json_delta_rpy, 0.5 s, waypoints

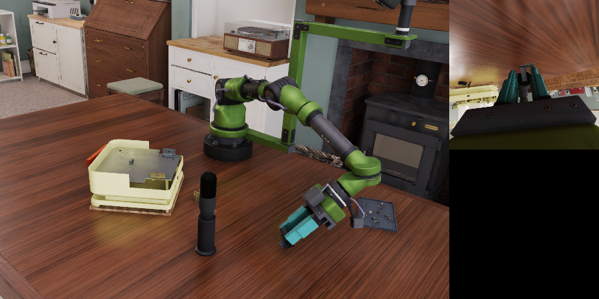R 328 463 810, 60 -44 -67, 59 80 0, 26. Camera 1057 870 1362, -70 -59 -40, -66 75 5

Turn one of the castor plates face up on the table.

{"arm": {"position": {"x": 0.0, "y": -0.1, "z": -12.6}, "rotation": {"roll": -0.1, "pitch": 0.0, "yaw": 0.0}, "grip": 0.00}}
